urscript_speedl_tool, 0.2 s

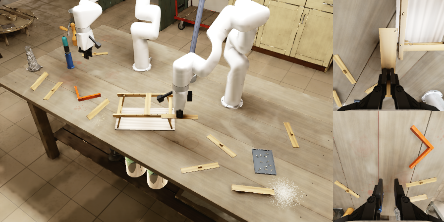R -459 926 1584, 0 100 0, -50 0 -86, 24. L 67 974 1117, 0 100 0, 3 0 100, 7. Camera 1126, 0 65 76, 100 0 0

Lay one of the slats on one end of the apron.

speedl(in_tool([0.000, 0.000, 0.000, 0.00, 0.00, 0.00]), a=5) # right
rq_move(186) # right
speedl(in_tool([0.037, 0.093, -0.088, 0.01, 0.00, 1.28]), a=5) # left
rq_move(254) # left
